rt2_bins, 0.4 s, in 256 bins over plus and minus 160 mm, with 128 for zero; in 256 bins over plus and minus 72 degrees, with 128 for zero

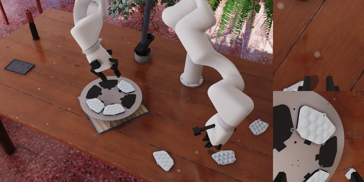R 385 8 160, -1 54 -84, -17 82 54, 80. L 492 532 96, 0 -25 -97, -81 -57 15, 21. Camera 1195 552 1015, -64 -32 -70, -44 90 0

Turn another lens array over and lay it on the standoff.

0 128 128 128 128 128 128 26 128 172 92 149 128 134 32
